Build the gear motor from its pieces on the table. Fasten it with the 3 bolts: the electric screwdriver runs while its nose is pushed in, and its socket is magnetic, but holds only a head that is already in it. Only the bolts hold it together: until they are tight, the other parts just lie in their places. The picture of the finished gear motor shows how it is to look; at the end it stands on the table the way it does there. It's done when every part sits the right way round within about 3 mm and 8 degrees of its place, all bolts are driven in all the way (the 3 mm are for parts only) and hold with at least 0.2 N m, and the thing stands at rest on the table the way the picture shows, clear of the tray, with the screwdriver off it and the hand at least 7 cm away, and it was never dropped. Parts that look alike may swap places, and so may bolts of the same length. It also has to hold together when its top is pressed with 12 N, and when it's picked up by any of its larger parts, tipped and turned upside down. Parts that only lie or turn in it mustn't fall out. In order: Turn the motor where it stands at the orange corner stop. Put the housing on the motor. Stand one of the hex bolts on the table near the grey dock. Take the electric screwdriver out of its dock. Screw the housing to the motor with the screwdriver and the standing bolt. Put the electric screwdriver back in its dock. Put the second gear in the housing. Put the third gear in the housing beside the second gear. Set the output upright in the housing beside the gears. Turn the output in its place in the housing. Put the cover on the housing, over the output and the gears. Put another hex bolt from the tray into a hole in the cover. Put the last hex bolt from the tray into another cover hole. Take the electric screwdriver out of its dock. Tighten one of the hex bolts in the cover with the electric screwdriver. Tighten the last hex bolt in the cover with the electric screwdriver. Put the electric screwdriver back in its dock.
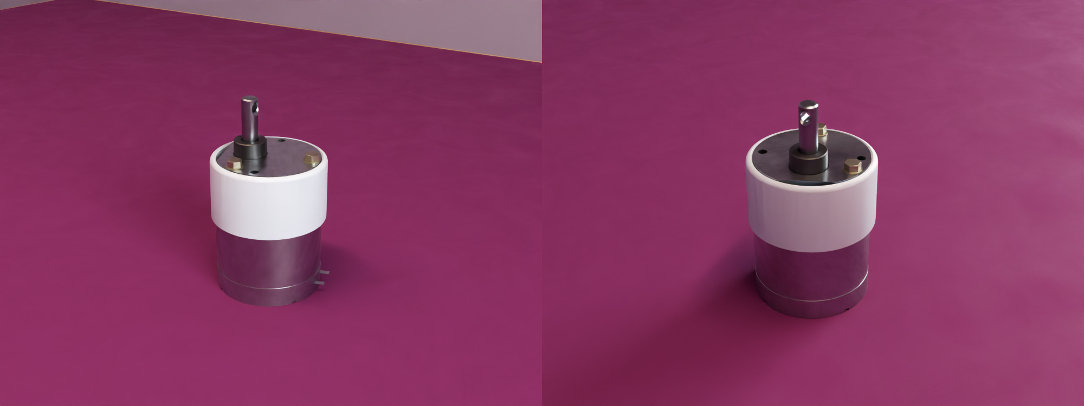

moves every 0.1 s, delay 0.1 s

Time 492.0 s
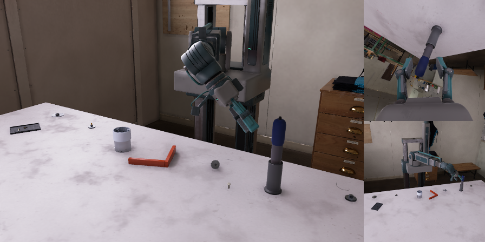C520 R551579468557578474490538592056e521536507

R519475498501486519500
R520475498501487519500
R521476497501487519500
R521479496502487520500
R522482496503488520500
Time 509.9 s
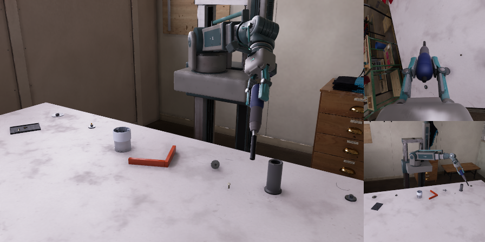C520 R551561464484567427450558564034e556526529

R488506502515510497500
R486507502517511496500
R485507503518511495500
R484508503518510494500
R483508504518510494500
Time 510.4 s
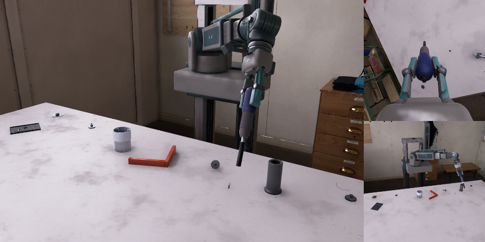C520 R547564465478581446463544582034e555522519

R483508504518510493500
R484509504518509492500
R485510504518509491500
R486512503517508490500
R488514503517507489500
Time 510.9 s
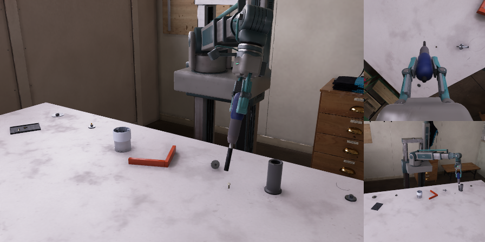C520 R540568467483595473479523595034e548519505

R490515503516506488500
R493515503514506488500
R496514502511505490500
R499515501
R500514500503501497500
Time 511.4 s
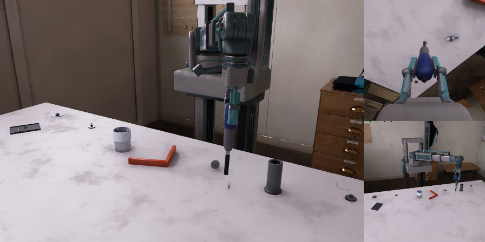C520 R536574468498600497490503599034e537521494

R501510500
hold
hold
hold
hold
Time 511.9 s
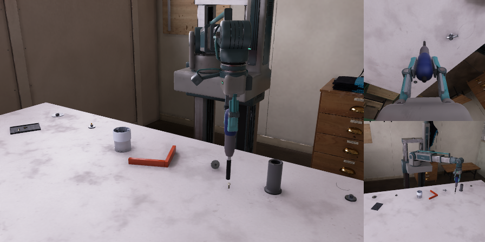C520 R536578468500600499491501600034e536525492

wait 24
R500500501
R501503501500500499500
R502506501
R501508501
R501507500
hold
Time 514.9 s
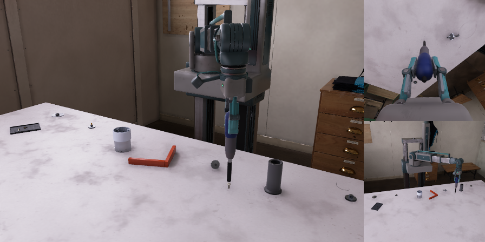C520 R537581468501600499491501600034e536527492

R500501500
hold
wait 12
R501498499
R502498499501500501500
hold
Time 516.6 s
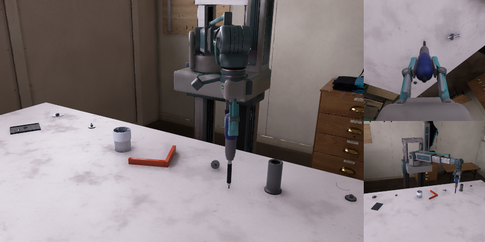C520 R537581468501600499491501600034e536527492

hold
hold
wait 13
R500499500499500500500
hold
R500499501
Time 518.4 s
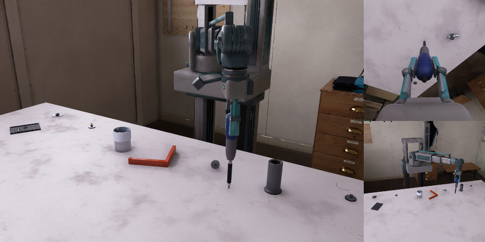C520 R537581468500600500491500600034e537527492

hold
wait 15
R500500500
hold
hold
R500500500
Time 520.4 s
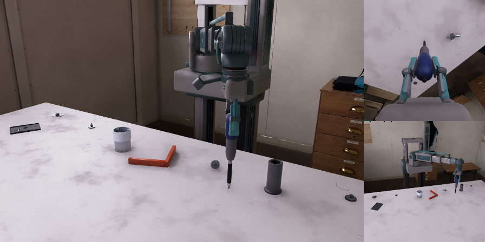C520 R537582468500600499491501600034e537527492

hold
R500501500
hold
hold
R500500500
hold
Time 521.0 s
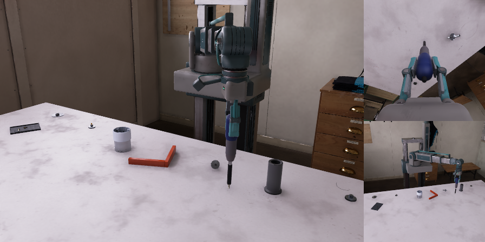C520 R537582468500600499491501600034e537528492

R500500500
hold
R500500500
hold
R500500500
hold
R500500500
hold
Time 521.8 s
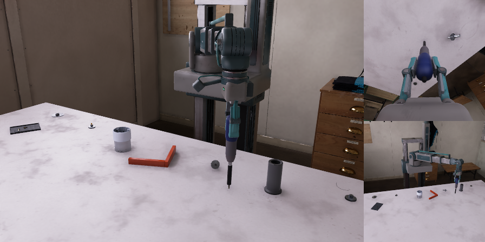C520 R537583468500600499491501600034e537528492

hold
hold
hold
hold
hold
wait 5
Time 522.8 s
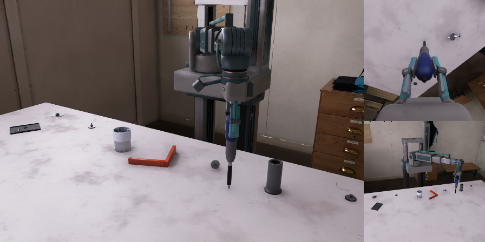C520 R537583468500600499491501600034e537528492

hold
hold
hold
hold
hold
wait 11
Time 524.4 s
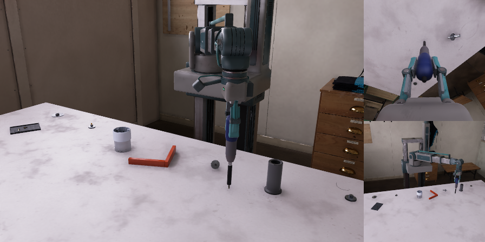C520 R537583468500600499491501600034e537528492

hold
hold
hold
hold
hold
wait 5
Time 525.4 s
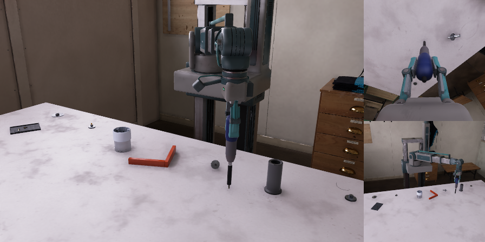C520 R537583468500600499491501600034e537528492

hold
hold
hold
hold
hold
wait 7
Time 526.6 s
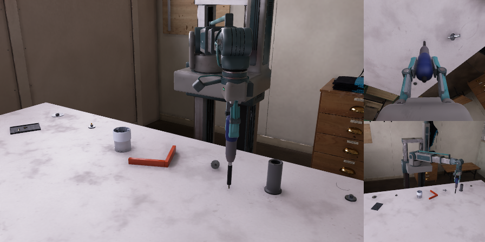C520 R537583468500600499491501600034e537528492

hold
hold
hold
hold
hold
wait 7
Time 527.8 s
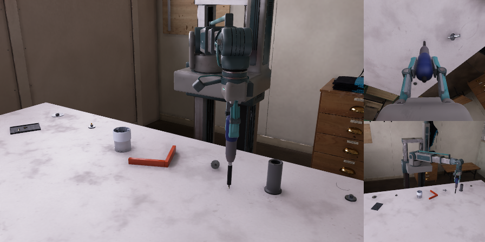C520 R537583468500600499491501600034e537528492

hold
hold
hold
hold
hold
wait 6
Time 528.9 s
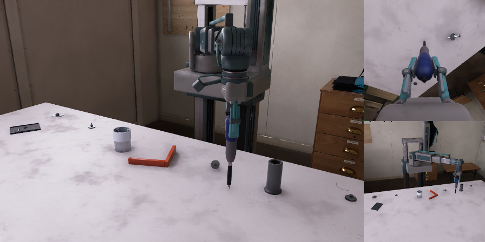C520 R537583468500600499491501600034e537528492

hold
hold
hold
hold
hold
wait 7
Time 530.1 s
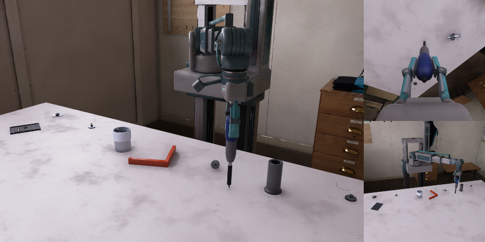C520 R537583468500600499491501600034e537528492

hold
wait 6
R500496501
R499489501500499500500
R494479505500496500500
R483470513500492500500
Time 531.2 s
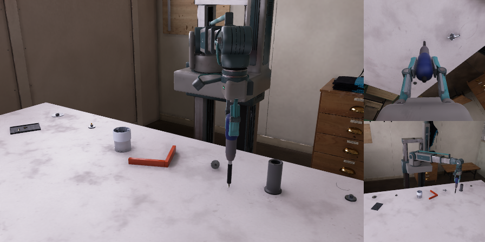C520 R537580468500600499490501599034e536526492

R471467523500489500500
R461469532500488500500
R455473537500488500500
R452477540500488500500
R450480541500489500500
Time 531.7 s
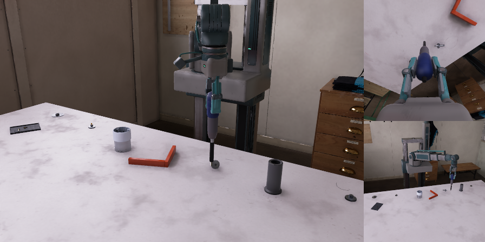C520 R521567481501600499473501596034e523516505

R450483542501489500500
R449484543501489500500
R449485542501489501500
R448486542500490501500
R449488542500490501500
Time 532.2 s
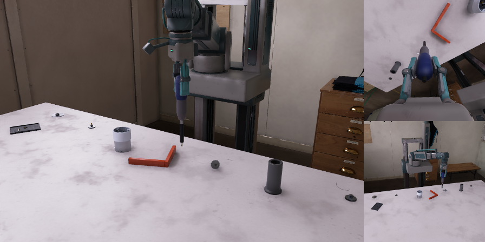C520 R499561499501600499458501591034e505511521

R449490542500490500500
R448492541500489500500
R448493541501489500500
R449494542501489501500
R451496543501489501500
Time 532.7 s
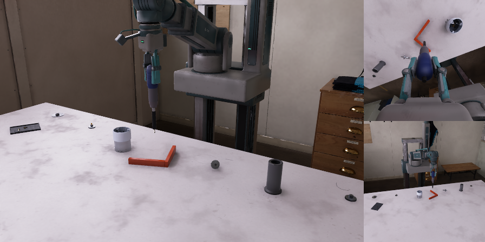C520 R478558515502600499445502584034e490508534

R451499542500489501500
R452505540500488500500
R456513535500487500500
R465519528501488500500
R479522517501492501500
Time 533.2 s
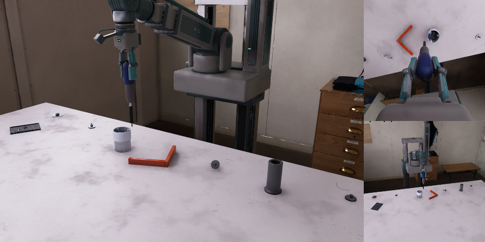C520 R458560531502600499431502573034e473510549

R491519508501495501500
R498512503500498501500
hold
hold
hold
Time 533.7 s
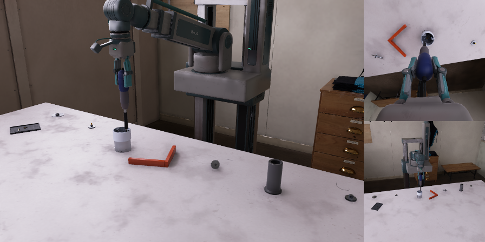C520 R454566535501600500427501568034e469516553

hold
hold
hold
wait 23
R500501500
R500504502499500500500
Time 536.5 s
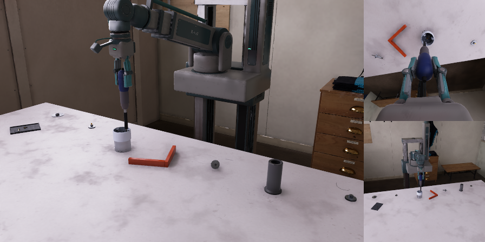C520 R454566535501600500427501568034e469516553

R501508502498500500500
R501512502
R500511501
R500507501
hold
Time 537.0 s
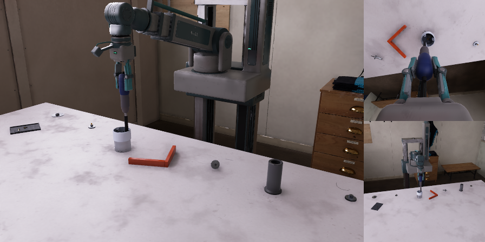C520 R454570535501600498427502568034e470519555

hold
R500499500
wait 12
R500500500
hold
hold
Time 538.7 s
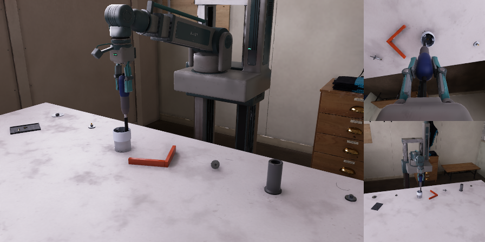C520 R454571535501600498427502568034e470519555

R500500500
hold
R500501500
hold
R500501500
hold
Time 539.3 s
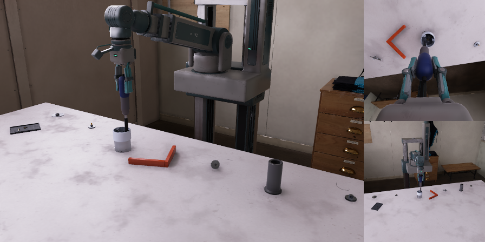C520 R454571535501600498427502568034e470520555

R500501500
hold
R500501500
hold
R500501500
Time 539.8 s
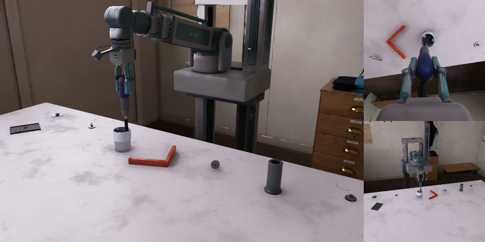C520 R454572535501600498427502568034e470521555

hold
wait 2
R500500500
hold
R500501500
hold
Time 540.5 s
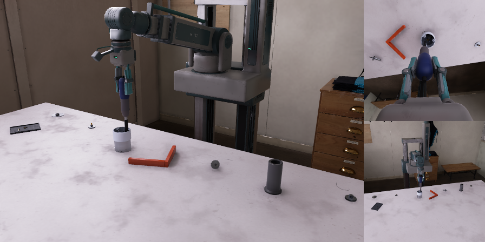C520 R454573535501600498427502568034e470521555

R500501500
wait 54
R500501500
R500503500
R500504500
R500505500
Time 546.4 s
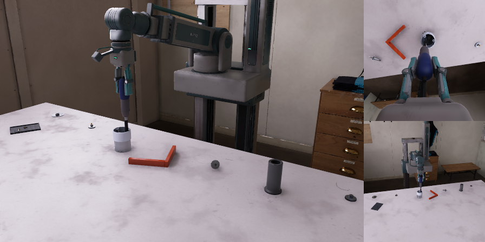C520 R454573535501600498427502568034e470522555

R500506500
R500507501
hold
hold
R500504500
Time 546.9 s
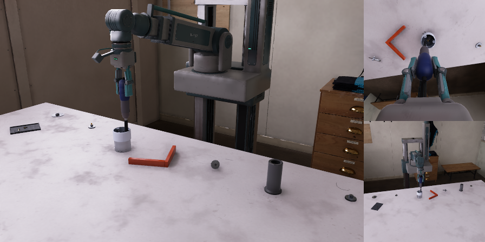C520 R455574535501600497427503568034e470522555

R500503500
hold
hold
hold
hold
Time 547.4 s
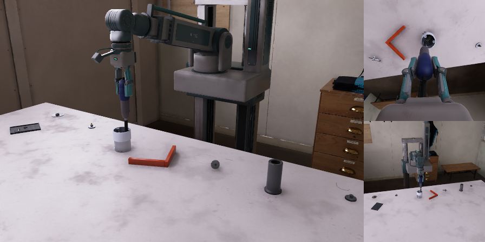C520 R454574535501600497427503568034e470522555

hold
hold
hold
hold
hold
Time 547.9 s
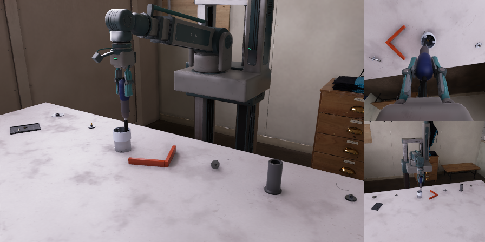C520 R454574535501600497427503568034e470522555

hold
hold
hold
hold
hold
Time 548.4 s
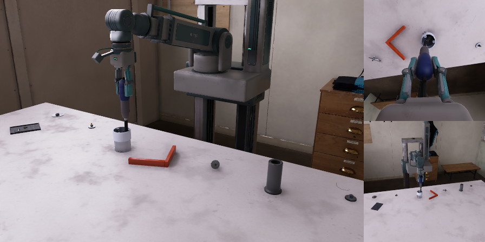C520 R454574535501600497427503568034e470522555

hold
hold
hold
hold
hold
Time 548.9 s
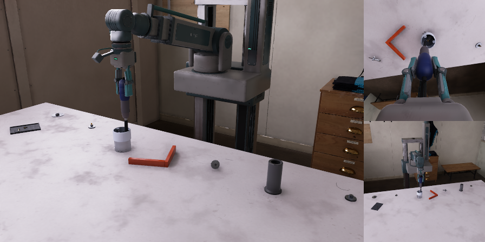C520 R454574535501600497427503568034e470522555

hold
R500504500
R500506500
hold
hold
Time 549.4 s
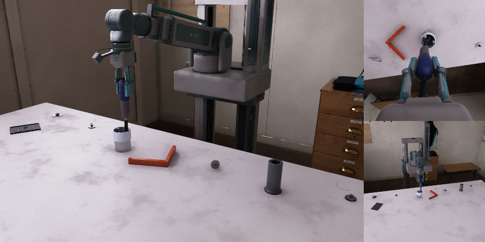C520 R454574535501600497427502568034e470522555

R500505500
R500503500
hold
hold
R500503501
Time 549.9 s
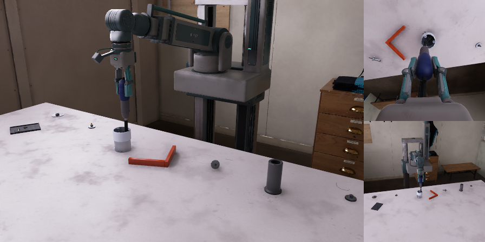C520 R454574535501600497427502568034e470522555

hold
hold
hold
hold
hold
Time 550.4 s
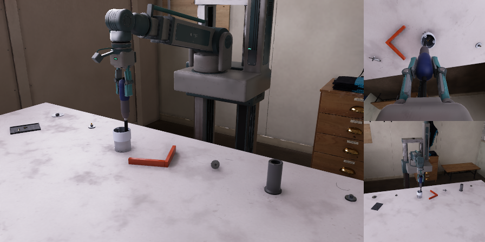C520 R454574535501600497427503568034e470522555

hold
hold
hold
hold
hold
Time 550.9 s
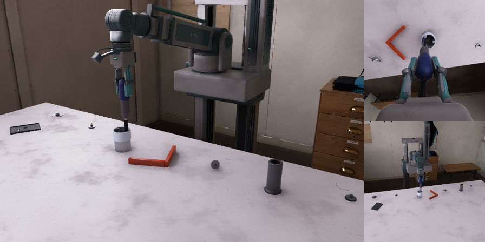C520 R454574535501600497427503568034e470522555

hold
R500505501
R500506500
hold
hold
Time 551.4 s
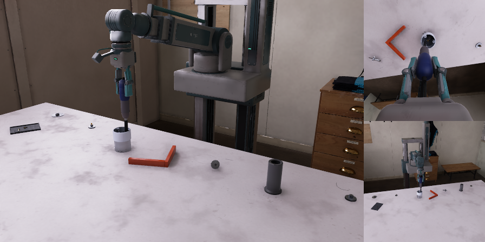C520 R455574535501600497427503568034e470522555

R500504500
R501503500
hold
hold
hold
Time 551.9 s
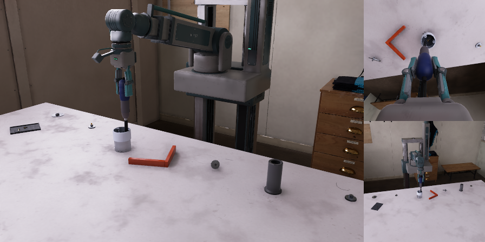C520 R455574535501600497427502568034e470522555

hold
hold
hold
hold
hold
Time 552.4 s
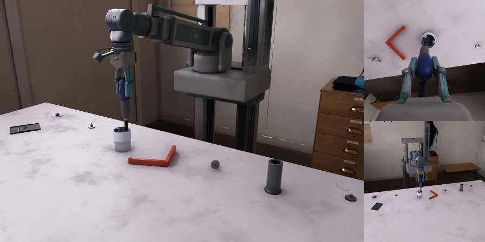C520 R455574535501600497427502568034e470522555

hold
hold
hold
hold
R500503501
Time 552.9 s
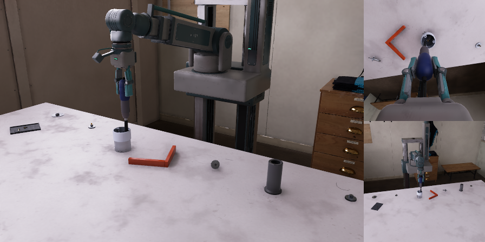C520 R455574535501600498427502568034e470522555

hold
hold
hold
hold
hold
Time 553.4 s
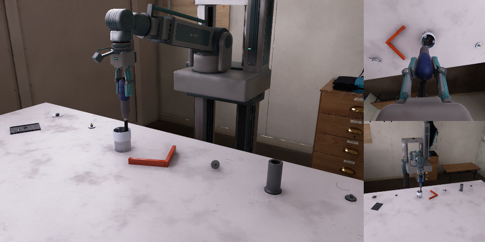C520 R455574535501600497427502568034e470522555

hold
hold
hold
hold
hold
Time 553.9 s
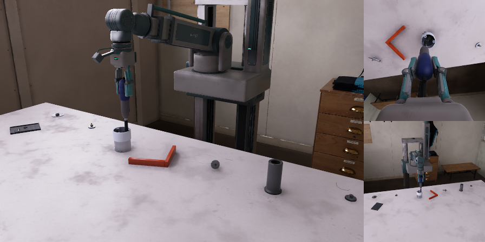C520 R455574535501600497427502568034e470522555

hold
hold
hold
hold
hold
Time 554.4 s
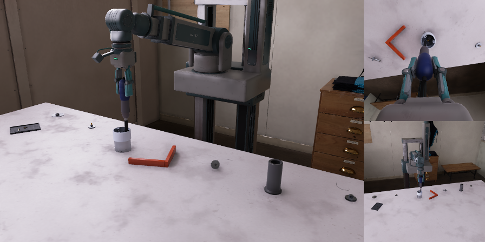C520 R455574535501600497427502568034e470522555

hold
hold
hold
hold
hold
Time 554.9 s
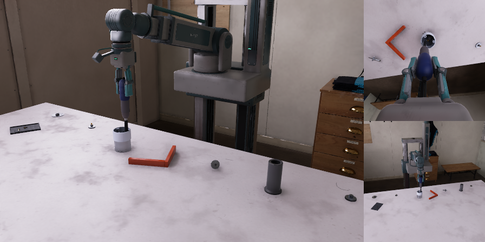C520 R455574535501600497427502568034e470522555

hold
hold
hold
hold
hold
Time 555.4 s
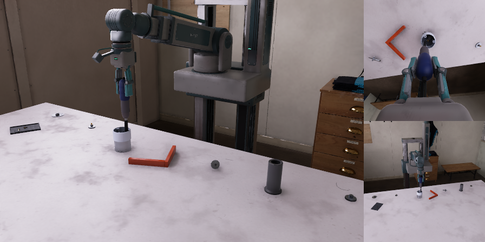C520 R455574535501600497427502568034e470522555

hold
hold
hold
hold
hold
